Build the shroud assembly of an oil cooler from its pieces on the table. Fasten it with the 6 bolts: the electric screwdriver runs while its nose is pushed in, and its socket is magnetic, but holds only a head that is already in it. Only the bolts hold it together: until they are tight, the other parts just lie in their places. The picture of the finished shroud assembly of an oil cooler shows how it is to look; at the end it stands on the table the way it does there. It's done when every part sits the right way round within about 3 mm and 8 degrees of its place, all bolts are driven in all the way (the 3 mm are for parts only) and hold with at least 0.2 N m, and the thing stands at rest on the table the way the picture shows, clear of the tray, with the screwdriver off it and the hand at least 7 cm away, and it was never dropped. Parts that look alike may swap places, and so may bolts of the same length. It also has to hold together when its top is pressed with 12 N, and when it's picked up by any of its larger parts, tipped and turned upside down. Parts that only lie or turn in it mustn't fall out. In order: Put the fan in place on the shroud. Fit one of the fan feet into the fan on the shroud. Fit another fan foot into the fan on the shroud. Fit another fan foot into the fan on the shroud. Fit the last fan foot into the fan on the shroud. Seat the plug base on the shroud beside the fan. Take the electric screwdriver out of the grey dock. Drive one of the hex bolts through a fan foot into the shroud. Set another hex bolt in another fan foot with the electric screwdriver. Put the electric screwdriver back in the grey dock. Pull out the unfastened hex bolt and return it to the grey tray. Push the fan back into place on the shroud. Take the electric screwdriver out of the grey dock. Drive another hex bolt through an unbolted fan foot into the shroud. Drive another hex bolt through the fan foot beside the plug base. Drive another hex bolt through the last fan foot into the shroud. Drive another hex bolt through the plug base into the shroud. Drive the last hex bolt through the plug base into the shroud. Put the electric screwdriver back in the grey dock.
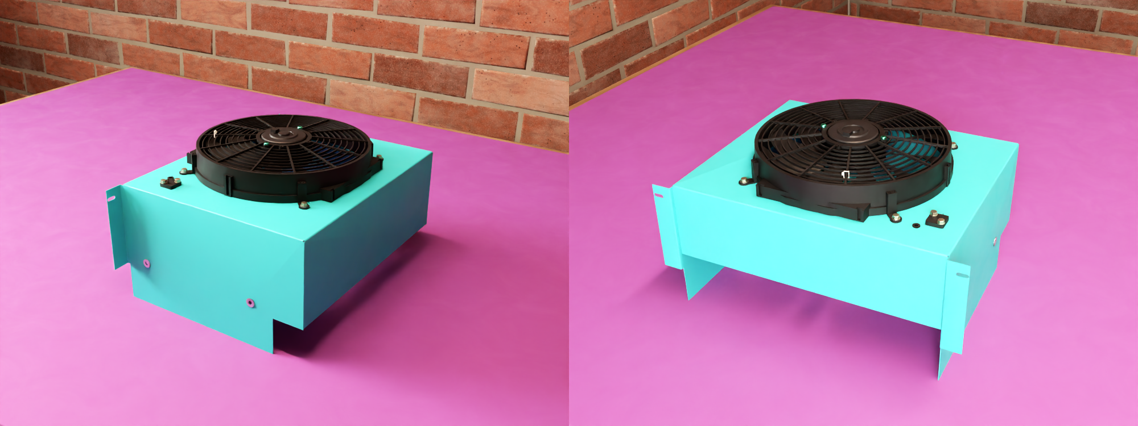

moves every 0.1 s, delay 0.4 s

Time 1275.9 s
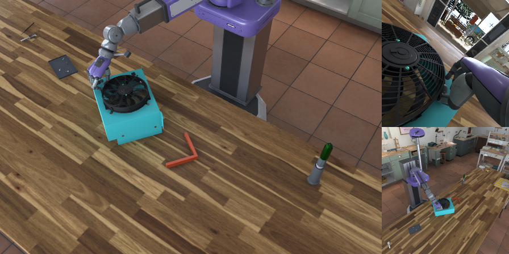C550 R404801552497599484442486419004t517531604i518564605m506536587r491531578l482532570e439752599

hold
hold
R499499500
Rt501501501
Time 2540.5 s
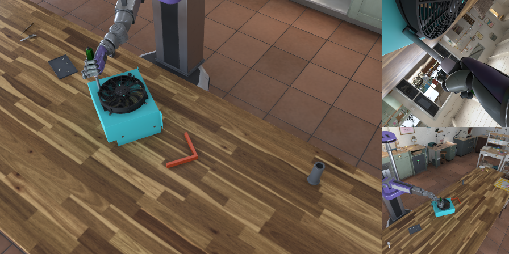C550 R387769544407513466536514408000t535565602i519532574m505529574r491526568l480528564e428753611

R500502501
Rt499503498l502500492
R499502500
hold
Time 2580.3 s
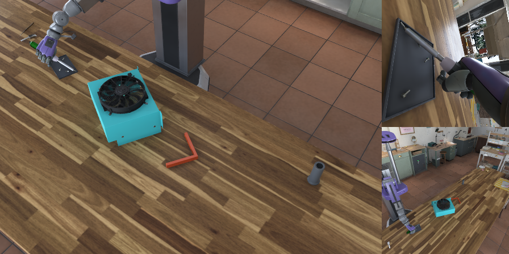C550 R322828624454589498488492401000t536564603i519532574m505529574r491526568l481528564e364776668

Rl502502492
R501499501
hold
R501500501
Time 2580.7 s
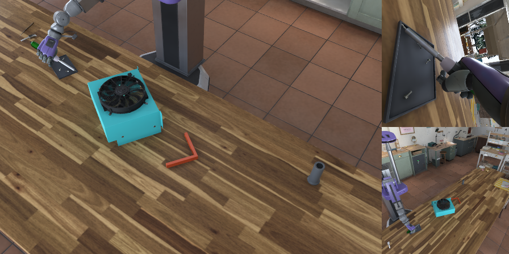C550 R323828624454589498488492401000t536564603i519532574m505529574r491526568l480528564e365776668

R500500501
R500500501
R501500502503502500500
R502500504508505498500
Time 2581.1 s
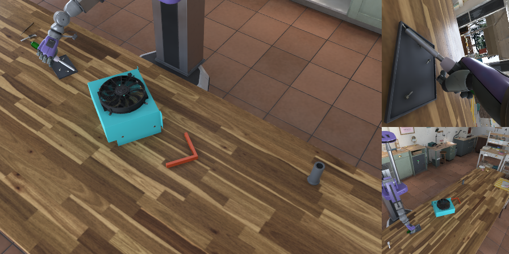C550 R323829624454589498488492401000t536564603i519532574m505529574r491526568l480528564e365776668

R503499506512507497500
R502499507513508497500
R502498507513509497500
R502498507514509496500
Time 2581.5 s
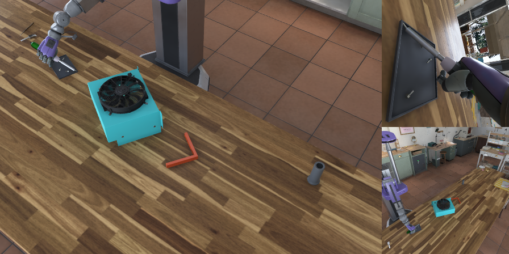C550 R323829625456590504485497401000t536564603i519532574m505529574r491526568l480528564e365775666

R503497507514509496500
R503497507514509497500l501501492
R503497507514509497500
R503496506514509497500
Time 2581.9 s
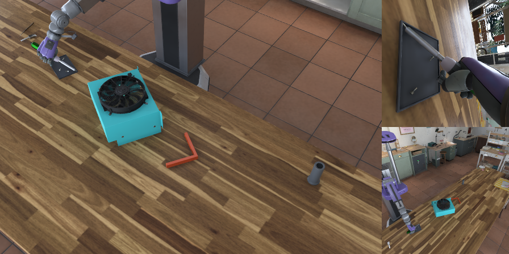C550 R324830629464590525473516405000t536564603i519532574m505529574r491526568l480528564e365771659

R502496504510506498500l502501492
R500497501503501500500
R499499498495496502500
R498501496488493504500
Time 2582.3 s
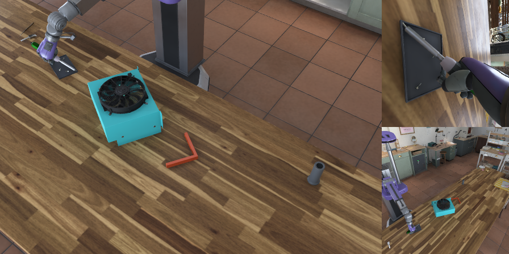C550 R326829632473585546464535414000t536564603i519532574m505529574r491526568l480528564e364769651

R498500496487492504500
R499499496490494504500
R501497498497498502500
R503497503505503498500
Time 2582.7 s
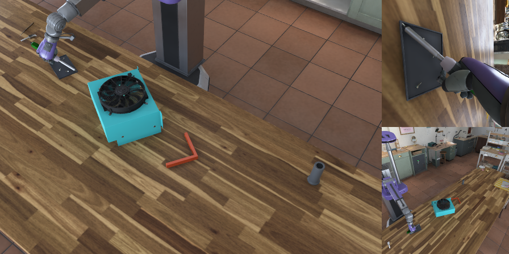C550 R325829631470586541466531411000t536564603i519532574m505529574r491526568l480528564e364769653

R504496506511507497500
R505494506512508497500l502501491
R504494503
R501496499498499501500
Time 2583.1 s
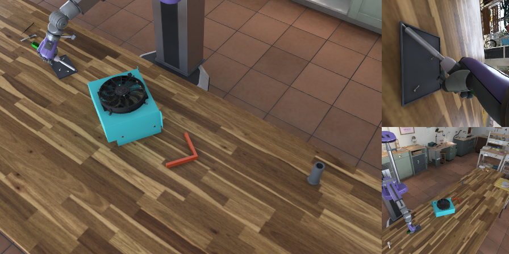C550 R325829630468588536468526409000t536564603i519532574m505529574r491526568l480528564e365769655

R500498497494496502500
R500498499
hold
hold
